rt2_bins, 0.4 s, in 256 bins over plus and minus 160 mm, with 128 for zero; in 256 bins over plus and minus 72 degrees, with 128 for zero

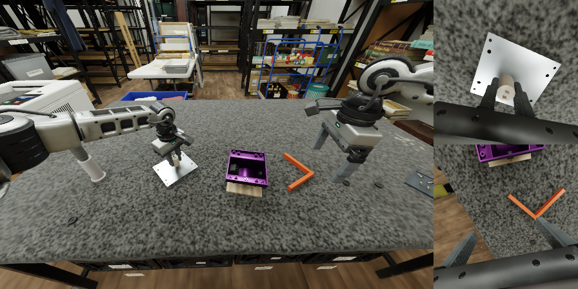R 390 -299 178, 0 0 -100, 99 -16 0, 110. L 541 150 36, 5 0 -100, -77 64 -4, 27. Base. Camera 126 -2 456, 77 -2 -64, -3 -100 0

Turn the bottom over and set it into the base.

0 128 128 128 128 128 128 0 123 125 150 122 129 134 215 128 128 128
